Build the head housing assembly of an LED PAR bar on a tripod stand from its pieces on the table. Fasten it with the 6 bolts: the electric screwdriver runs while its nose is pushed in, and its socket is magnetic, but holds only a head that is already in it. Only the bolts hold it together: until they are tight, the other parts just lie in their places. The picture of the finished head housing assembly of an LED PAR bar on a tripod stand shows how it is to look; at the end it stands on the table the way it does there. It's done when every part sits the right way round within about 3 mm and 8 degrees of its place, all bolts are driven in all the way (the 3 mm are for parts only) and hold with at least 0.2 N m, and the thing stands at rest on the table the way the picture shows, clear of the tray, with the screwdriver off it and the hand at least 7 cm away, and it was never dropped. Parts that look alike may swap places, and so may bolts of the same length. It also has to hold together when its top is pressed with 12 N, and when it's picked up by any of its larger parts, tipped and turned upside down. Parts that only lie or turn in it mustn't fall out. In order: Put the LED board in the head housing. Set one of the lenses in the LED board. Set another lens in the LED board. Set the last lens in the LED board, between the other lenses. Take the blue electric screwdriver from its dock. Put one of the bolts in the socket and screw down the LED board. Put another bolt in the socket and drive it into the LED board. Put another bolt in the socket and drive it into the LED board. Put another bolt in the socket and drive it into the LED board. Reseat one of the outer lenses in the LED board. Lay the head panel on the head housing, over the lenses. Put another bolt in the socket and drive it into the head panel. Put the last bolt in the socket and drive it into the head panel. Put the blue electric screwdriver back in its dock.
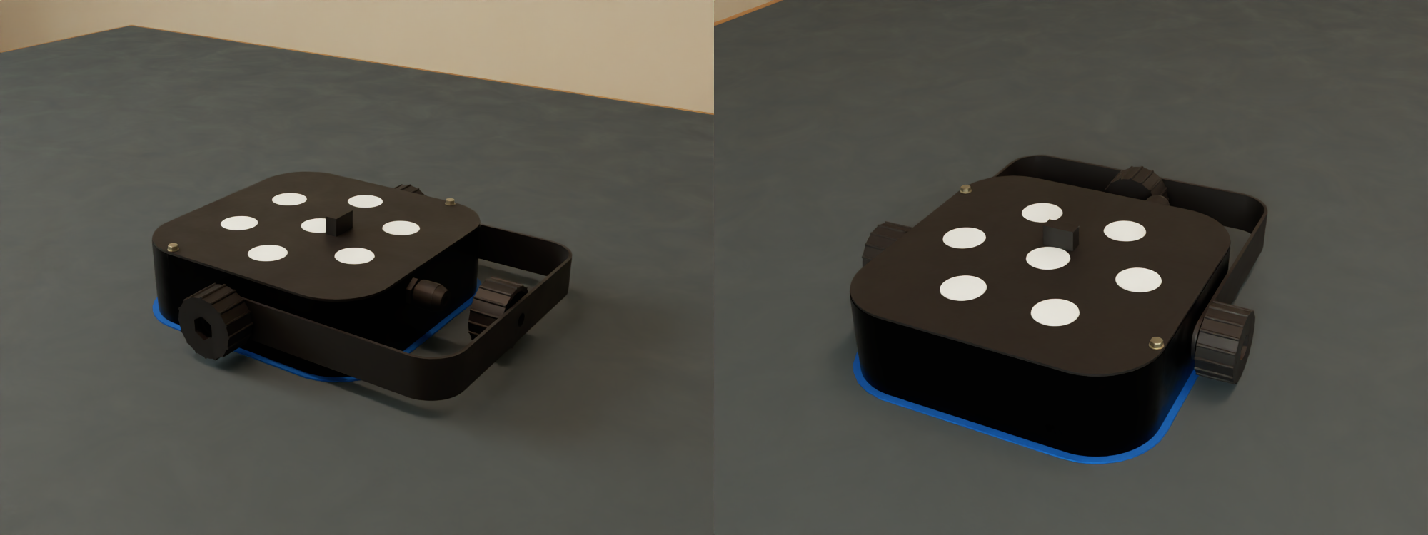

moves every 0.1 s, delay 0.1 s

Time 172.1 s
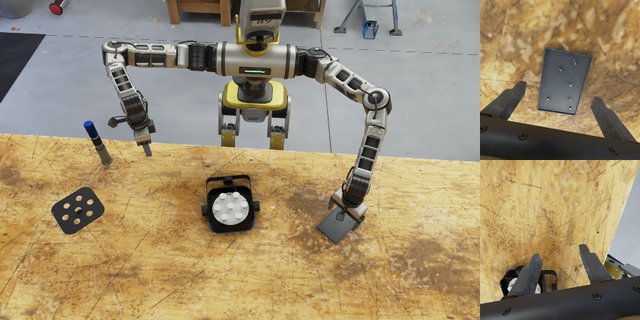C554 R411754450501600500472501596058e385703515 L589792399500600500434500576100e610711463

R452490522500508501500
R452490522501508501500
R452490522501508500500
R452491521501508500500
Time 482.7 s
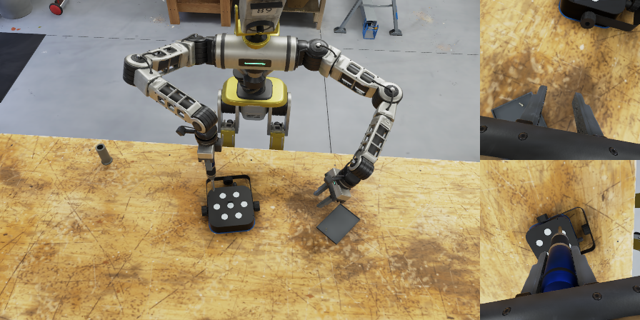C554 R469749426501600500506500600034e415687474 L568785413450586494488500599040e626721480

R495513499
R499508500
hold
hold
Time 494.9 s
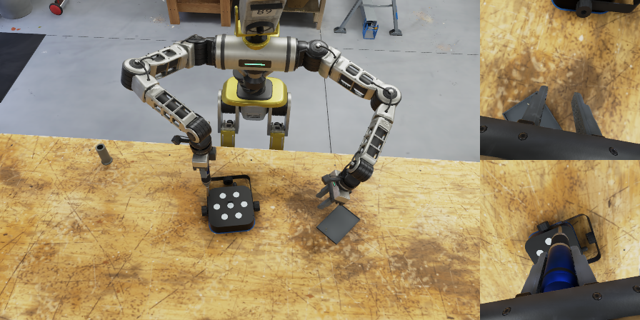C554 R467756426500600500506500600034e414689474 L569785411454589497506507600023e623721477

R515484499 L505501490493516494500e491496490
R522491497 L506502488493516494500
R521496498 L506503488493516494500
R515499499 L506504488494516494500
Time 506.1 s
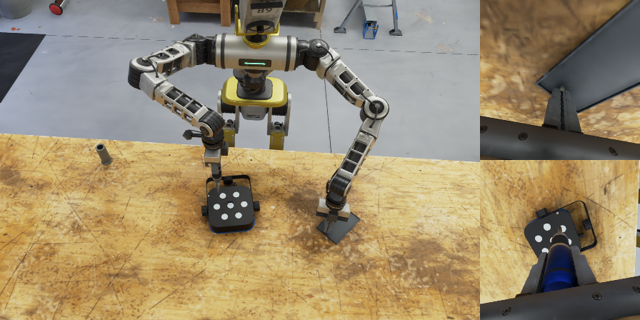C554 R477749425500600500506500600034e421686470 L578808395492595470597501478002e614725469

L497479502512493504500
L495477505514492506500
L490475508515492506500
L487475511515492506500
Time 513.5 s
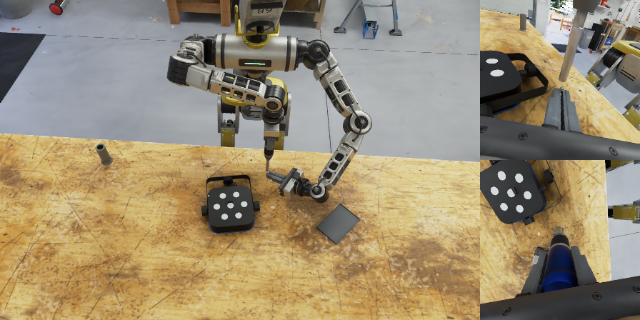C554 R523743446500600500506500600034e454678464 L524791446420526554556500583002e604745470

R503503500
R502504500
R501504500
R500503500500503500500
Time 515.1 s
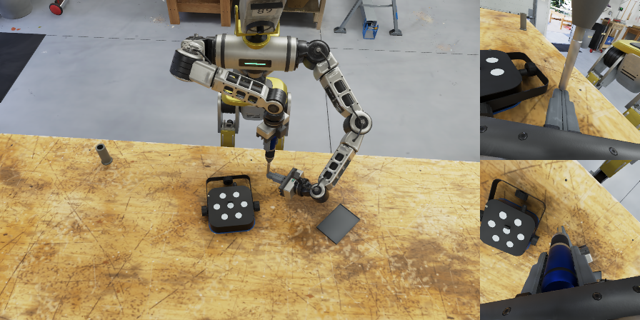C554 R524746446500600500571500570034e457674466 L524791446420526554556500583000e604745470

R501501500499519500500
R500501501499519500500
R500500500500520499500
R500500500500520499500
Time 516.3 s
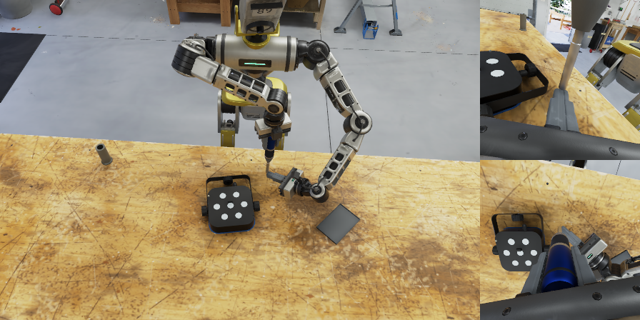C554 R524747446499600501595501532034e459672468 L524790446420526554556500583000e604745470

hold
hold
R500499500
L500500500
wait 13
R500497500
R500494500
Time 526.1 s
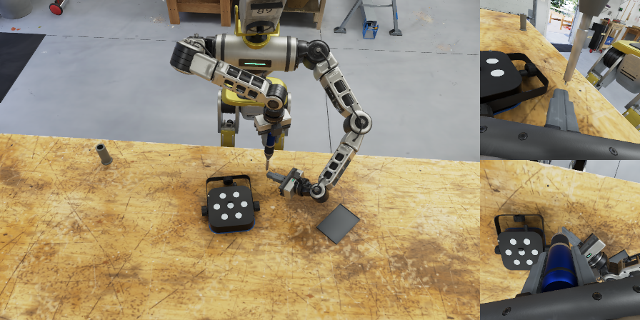C554 R523743447499600501595501532034e458670469 L524790446420526554556500583016e604745470

hold
hold
hold
R500496500 L503501498499500499500
R500492500 L508503495498500497500
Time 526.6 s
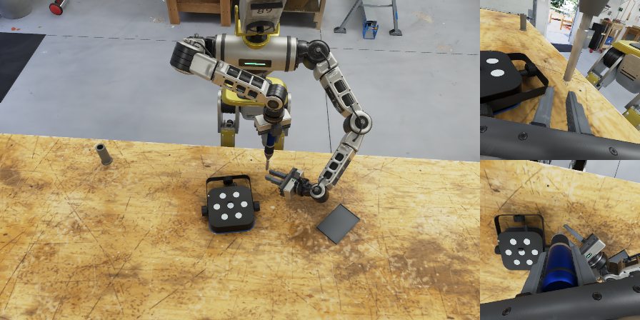C554 R523743447499600501595501533034e458670469 L524790446420526554556500583020e604745470

R499489496 L514504493495500493500
R496488489 L518502491493500489520
R492489478 L522499490491500487500
R489493466 L525495490490500486500
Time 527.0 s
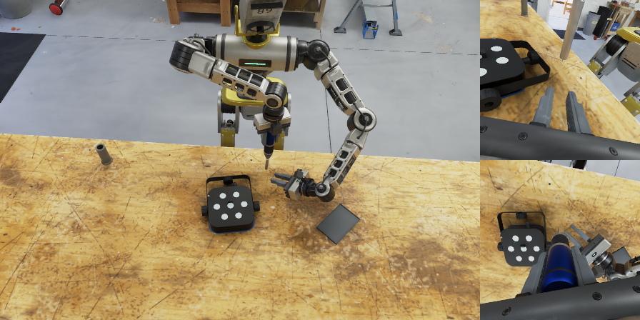C554 R522738442499600501595501533034e457670469 L532791442425543550556500583040e609739470

R487498459 L527493490490500485500
R486502456499500500500 L527491490490500485500
R485506455 L525491491490500485500
R485509456499500499500 L523492492490500485500
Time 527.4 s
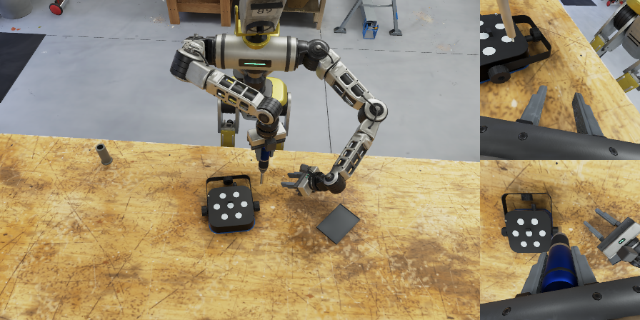C554 R517739426499600501595501532034e457675466 L542788438436563543555500583040e614732471

R485513459 L520493493490500486500
R487518463 L518494494490500486500
R491521472 L514495495491500487500
R494522483 L510497496493500489500e503486499
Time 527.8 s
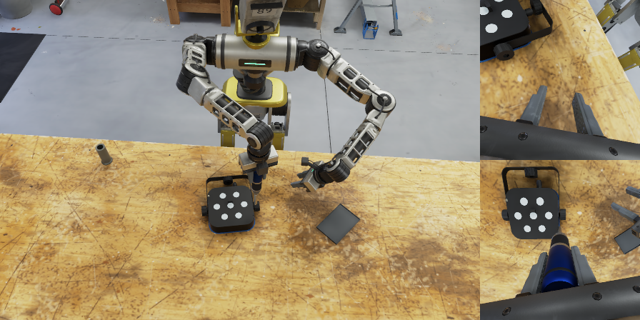C554 R510747408500600501595500532034e462687461 L551785435453583531555500583040e620722474

R497519492e503510497 L506498498496501492500
R499514497
R501507499
hold
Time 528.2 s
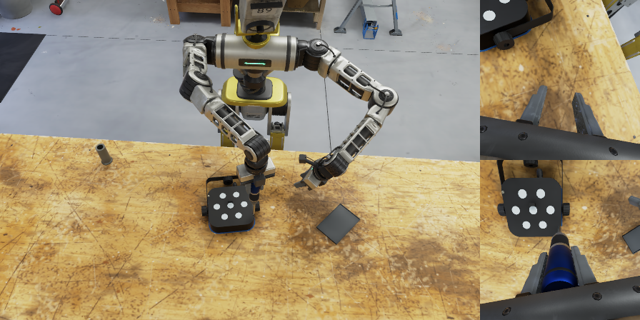C554 R510754405500600500595500533034e463691460 L553785434459587528556499583040e620719473

R501499500
hold
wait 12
R499501500
R499502500
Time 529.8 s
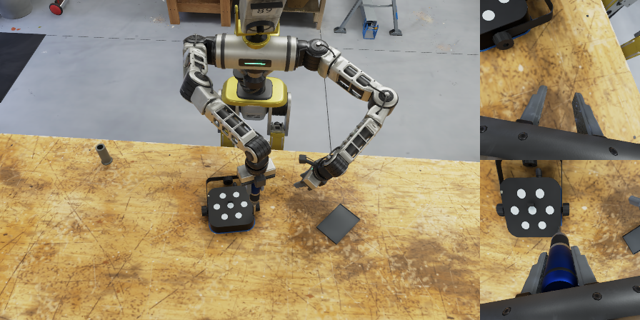C554 R510754405500600500595500532034e463691460 L553785434459587528556499583040e620719473

R500504500
R500503500
hold
R500499500
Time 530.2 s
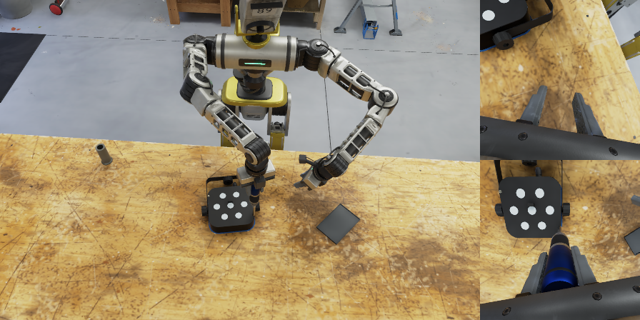C554 R510756405500600500595500532034e463692460 L553785434459587528556499583040e620719473

hold
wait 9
R500500501
R500502501
R500503500
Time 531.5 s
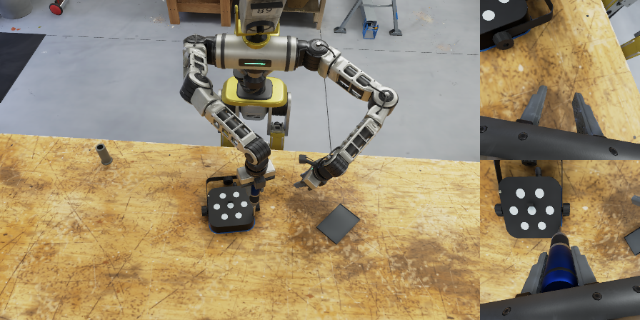C554 R510756405500600500595500532034e463692459 L553785434459587528556499583040e620719473

R500504500
R500506500
R500507501
R500507501
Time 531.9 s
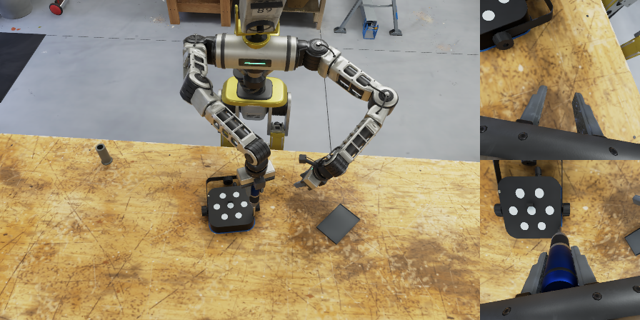C554 R510757405500600500595500532034e463693459 L553785434459587528556499583040e620719473

hold
hold
hold
hold
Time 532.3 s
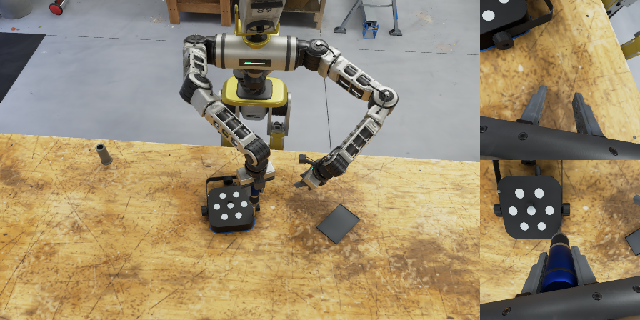C554 R510758405500600500595500532034e463693459 L553785434459587528556499583040e620719473

hold
hold
R500506500
hold
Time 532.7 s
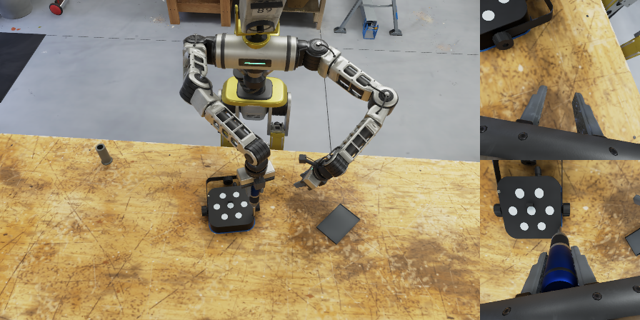C554 R510758405500600500595500532034e463693459 L553785435459587528556499583040e620719473

hold
hold
hold
hold
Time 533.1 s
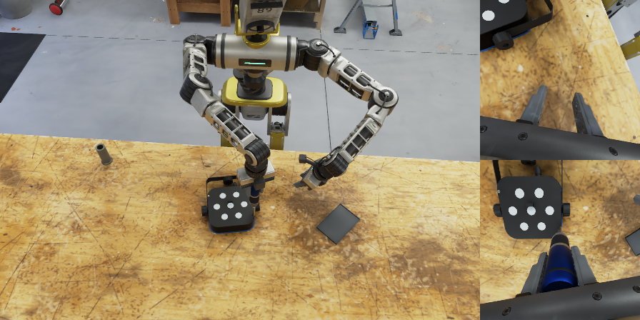C554 R510758405500600500595500532034e463693459 L553785434459587528556499583040e620719473

hold
hold
R501506500
hold
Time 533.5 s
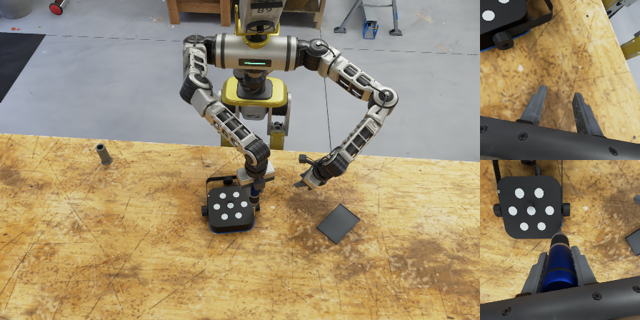C554 R510758405500600500595500532034e463693459 L553785434459587528556499583040e620719473

hold
hold
R500506500
hold
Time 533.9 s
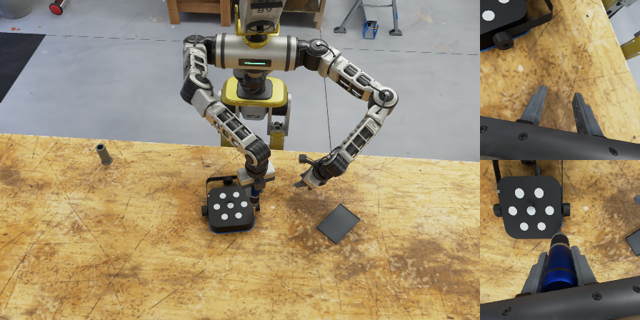C554 R510758405500600500595500532034e463693459 L553785434459587528556499583040e620719473

hold
hold
hold
hold
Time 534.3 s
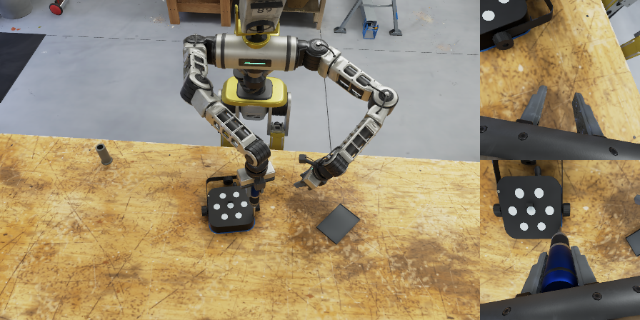C554 R510758405500600500595500532034e463693459 L553785434459587528556499583040e620719473

R500506500
hold
hold
hold
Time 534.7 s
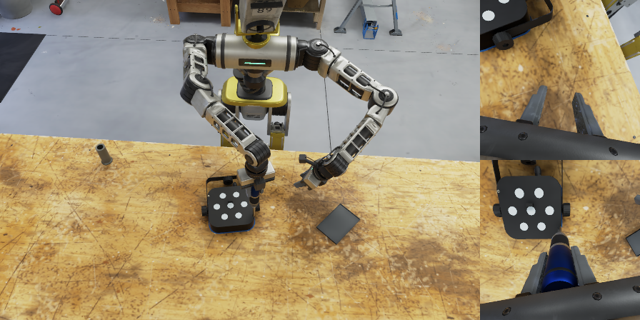C554 R510758405500600500595500532034e463693459 L553785434459587528556499583040e620719473

hold
hold
hold
hold
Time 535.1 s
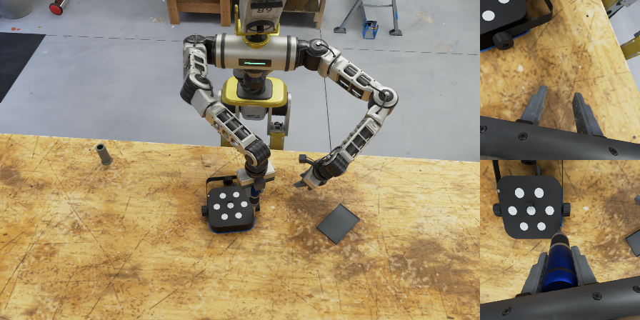C554 R510758405500600500595500533034e463693459 L553785434459587528556499583040e620719473

hold
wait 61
R500505501
R500500501
R500495500
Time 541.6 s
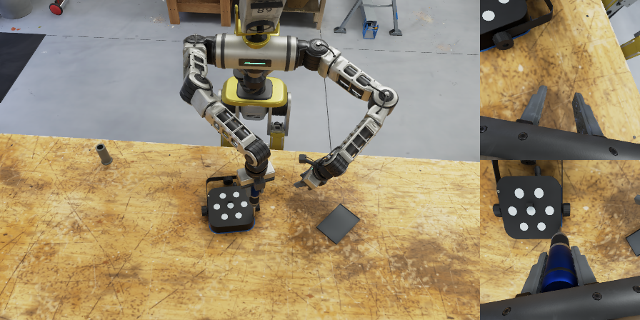C554 R510758405500600500595500532034e463693459 L553785434459587528556499583040e620719473

R499489501
R497483502
R486477507 L500500501499500500500
R475478512
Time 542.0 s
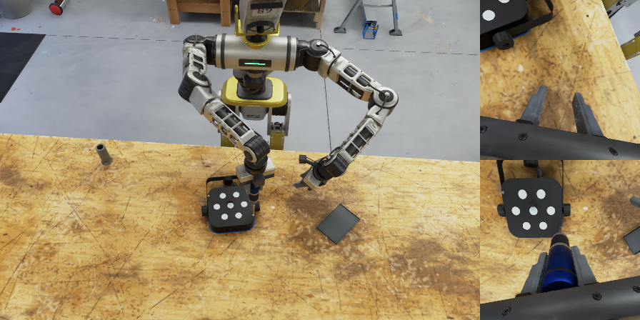C554 R509753406500600500595500533034e462691460 L553785434459587528556500583040e620719473

R463481516
R457485520
R454488522500500500500e451480518
R453489523
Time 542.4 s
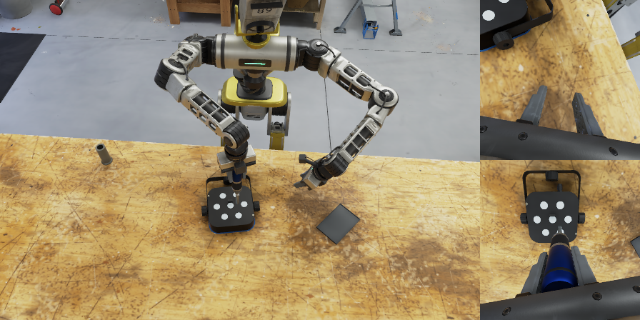C554 R492746413500600499595500533034e445682463 L553785434459587528556500583040e620719473

R453490523
R452492522
R452494521
R453494522e461497528
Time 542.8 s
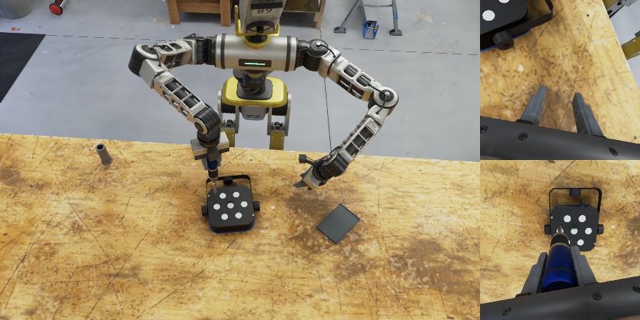C554 R472742422500600499595500533034e424676473 L553785434459587528556500583040e620719473

R453495523
R453495523
R452495522
R453495522e469507535
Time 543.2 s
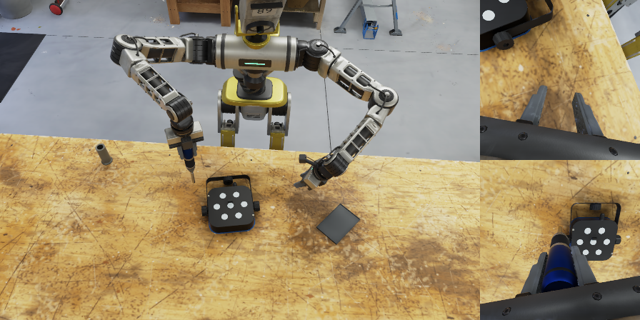C554 R449740433500600499595500533034e403678489 L553785434459587528556500583040e620719473

R454496522e469514535
R453496522
R452497522
R453497522
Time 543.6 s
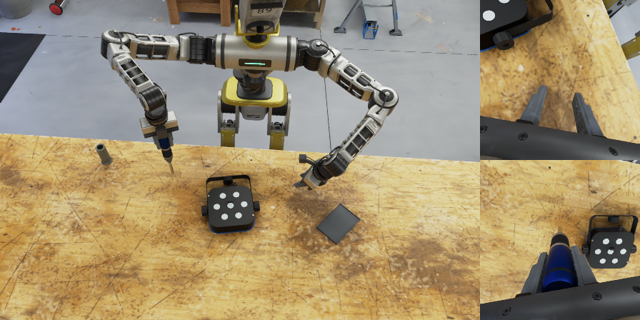C554 R431739441500600499595500533034e394683501 L553785434459587528556500583040e620719473

R454497522
R453497522
R452497522
R452497522500500500500
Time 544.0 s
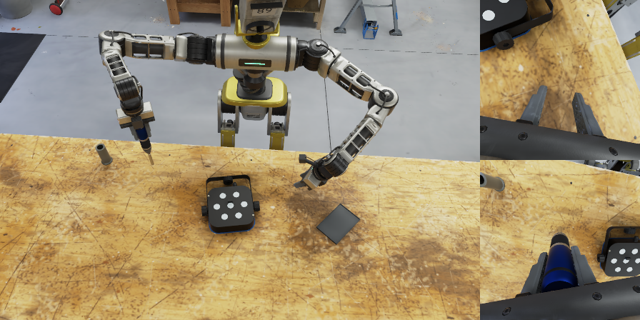C554 R410738451500600499595500533034e385693516 L553785434459587528556500583040e620719473

R453498522
R453498522
R452498521
R452498521
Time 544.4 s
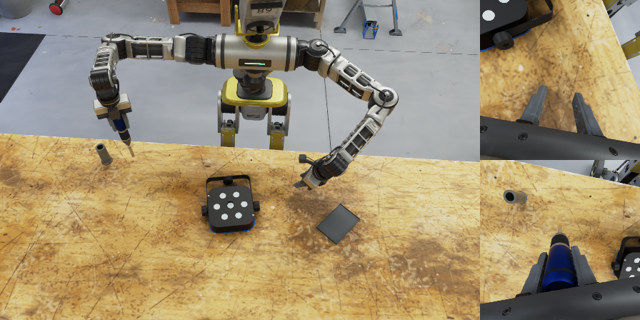C554 R387738461501600499595500533034e381706530 L553785434459587528556500583040e620719473

R453499522
R453500522
R453501522
R455501521
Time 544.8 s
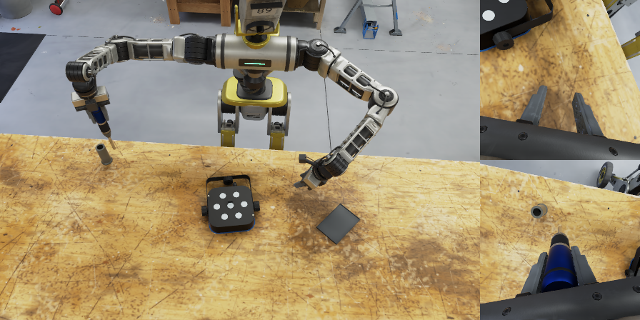C554 R367739470501600499595500533034e381713536 L553785434459587528556500583040e620719473

R462502517
R471503513
R482506508
R492508503
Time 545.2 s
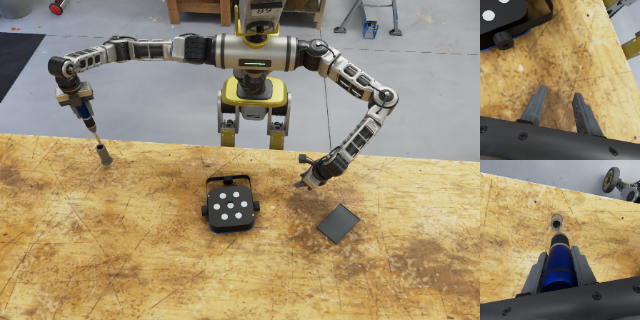C554 R355741476501600499595500533034e382714537 L553785434459587528556500583040e620719473

R498505500
hold
hold
hold
R500499500
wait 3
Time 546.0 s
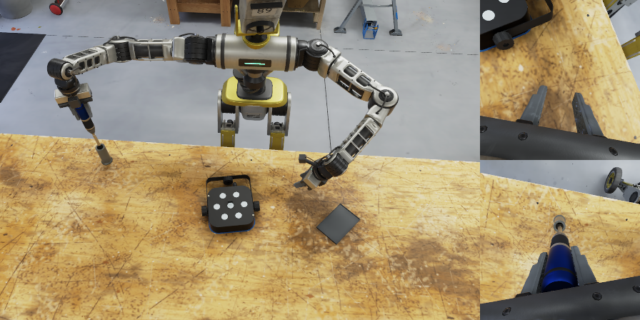C554 R354743476500600499595500533034e382715538 L553785434459587528556500583040e620719473

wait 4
R500501500
R500507500
R500515500
R500523500
R500528500
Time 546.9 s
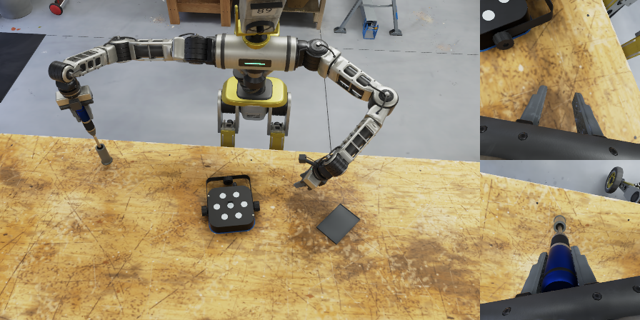C554 R353748476500600499595500533034e382716539 L553785434459587528556500583040e620719473

R500530501
R500530501
R500529500
R500525500
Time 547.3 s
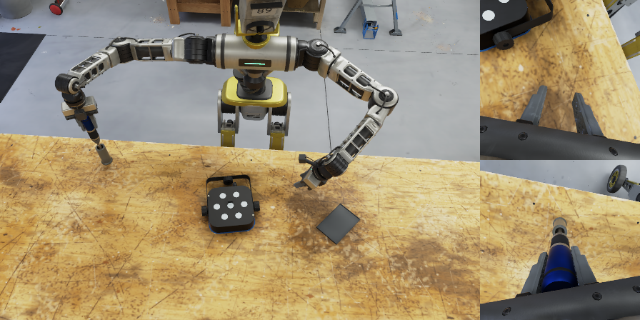C554 R353760477500600499595500533034e382718542 L553785434459587528556500583040e620719473

R500517500
R500509500
R501504500
R501501500
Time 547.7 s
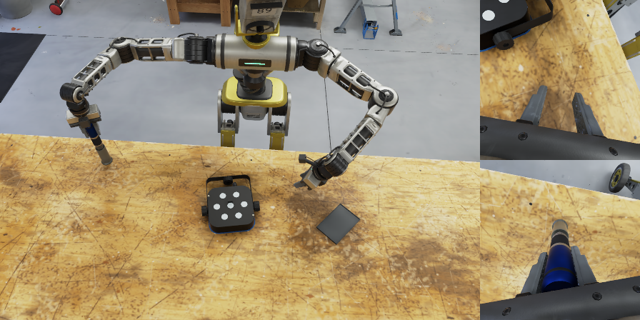C554 R353769476500600499595500533034e383718543 L553785434459587528556500583040e620719473

R500501500
hold
hold
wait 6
R500502500500500500524
